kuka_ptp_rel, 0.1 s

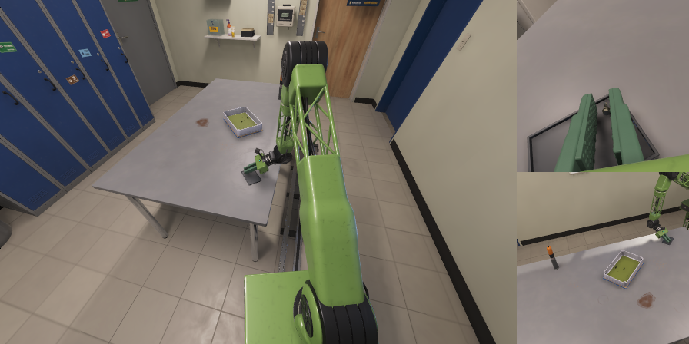R joints -1 53 120 83 64 8, 730 222 20, -6 90 -44, 100 7 -1, 16. Torso joints 583. Base. Head -4 46. Camera 20 189 745, 69 -5 -72, -7 -100 0

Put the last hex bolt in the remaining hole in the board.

PTP_REL {A1 0.03, A2 0.15, A3 -0.01, A4 0.04, A5 -0.01, A6 -0.16}
